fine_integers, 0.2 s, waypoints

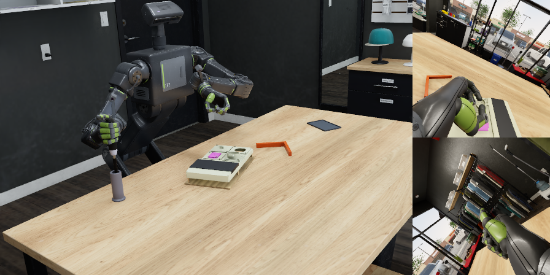R 472 -647 275, 99 -10 11, -11 -99 10, 0, tips 54 100 77, 22 32 65, 5 28 63, -11 26 61, -27 36 70. L 484 -169 204, 42 -75 -52, -86 -51 4, 2, tips 18 -35 106, 18 -59 108, 6 -44 74, -10 -40 66, -21 -39 60. Base. Camera 1661 -1586 731, -62 71 -32, 76 64 -6
47242,-64688,27497,19971,-25,22275,0,5434,9952,7742,2228,3195,6468,522,2819,6288,-1082,2634,6115,-2732,3645,6960,48430,-16865,20447,20668,-11430,11288,167,1762,-3455,10611,1826,-5887,10756,618,-4357,7389,-964,-4008,6573,-2096,-3917,5992,0,0,0

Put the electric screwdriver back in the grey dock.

47237,-64711,26918,20026,-25,22234,0,5433,9957,7735,2213,3410,6208,517,3319,5733,-1089,2881,5680,-2733,3644,6759,48430,-16849,20460,20651,-11421,11303,180,1766,-3461,10611,1821,-5867,10755,610,-4360,7402,-971,-4007,6556,-2068,-3921,5996,3,-10,0
